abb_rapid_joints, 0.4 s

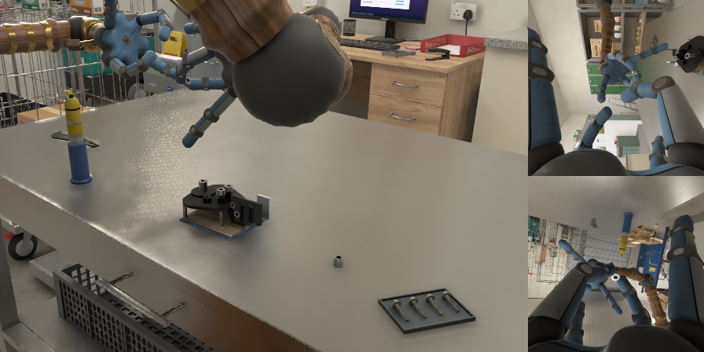R joints 53 38 -86 90 102 -70 -134, 586 33 250, -19 90 -39, -85 4 52, 11, tips 0 -15 179, 127 0 173, 0 15 179, -115 0 177. L joints 70 29 -78 82 119 -85 -46, 611 142 300, 0 -100 0, -71 0 -71, 29, tips 0 24 163, 143 0 160, 0 -24 163, -140 0 163. Torso joints 513. Base. Camera -151 -767 488, 71 59 -37, 64 -77 1
T_ROB_R: MoveAbsJ [52.6,37.9,-86.3,90.1,102.5,-70.1,-134.5], vmax, fine, tool0;
T_ROB_R: g_MoveTo 11.2;
T_ROB_R: Set_thumb [0.0,-15.4,178.8];
T_ROB_R: Set_index [126.7,-0.1,172.6];
T_ROB_R: Set_middle [0.1,15.4,178.6];
T_ROB_R: Set_ring [-115.3,-0.1,176.9];
T_ROB_L: MoveAbsJ [70.4,29.4,-77.9,82.2,118.7,-84.8,-46.1], vmax, fine, tool0;
T_ROB_L: g_MoveTo 29.0;
T_ROB_L: Set_thumb [0.0,24.3,162.5];
T_ROB_L: Set_index [143.4,0.2,159.9];
T_ROB_L: Set_middle [0.1,-24.3,162.9];
T_ROB_L: Set_ring [-139.9,-0.1,162.9];
Set_torso [513.0];
Set_base [0.0,0.0,0.0];

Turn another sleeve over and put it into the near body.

T_ROB_R: MoveAbsJ [50.9,44.8,-90.6,93.4,94.3,-72.3,-133.7], vmax, fine, tool0;
T_ROB_R: g_MoveTo 0.0;
T_ROB_R: Set_thumb [0.0,-8.8,175.1];
T_ROB_R: Set_index [129.9,-0.1,170.3];
T_ROB_R: Set_middle [0.3,6.5,173.7];
T_ROB_R: Set_ring [-116.1,-0.1,177.0];
T_ROB_L: MoveAbsJ [70.4,29.4,-77.9,82.2,118.7,-84.8,-46.0], vmax, fine, tool0;
T_ROB_L: g_MoveTo 29.2;
T_ROB_L: Set_index [147.0,0.2,156.4];
T_ROB_L: Set_middle [0.1,-24.0,162.8];
T_ROB_L: Set_ring [-145.5,-0.1,157.2];
Set_base [0.1,0.1,0.0];
